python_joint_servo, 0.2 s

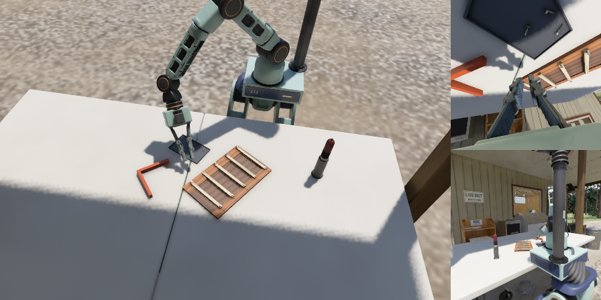R joints 45 40 -6 106 64 51 49, 490 -270 67, 55 36 -76, -52 85 3, 16. Torso joints 279. Base. Camera 1290 -49 1035, -66 -6 -75, -15 99 5
arm.servo_j([0.792, 0.693, -0.109, 1.856, 1.120, 0.893, 0.859])
arm.gripper.move(0.016)
torso.move(0.279)
base.move(0.000, 0.000, 0.000)

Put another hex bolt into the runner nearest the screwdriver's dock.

arm.servo_j([0.823, 0.561, -0.122, 2.099, 1.299, 0.714, 0.819])
arm.gripper.move(0.013)
